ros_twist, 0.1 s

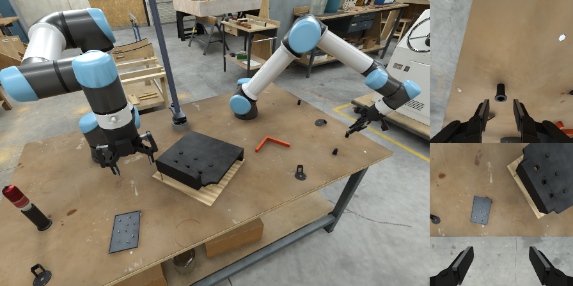R 583 -267 309, 0 0 -100, 0 100 0, 85. L 531 774 62, -41 -25 -88, 50 -86 1, 40. Camera 1076 -218 724, -72 29 -63, 41 91 -5

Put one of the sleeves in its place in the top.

right_twist: {linear: {x: 0.000, y: 0.000, z: 0.000}, angular: {x: 0.00, y: 0.00, z: 0.00}}
right_gripper: {position: 0.085}
left_twist: {linear: {x: -0.015, y: -0.005, z: -0.031}, angular: {x: 0.00, y: 0.00, z: 0.00}}
left_gripper: {position: 0.040}
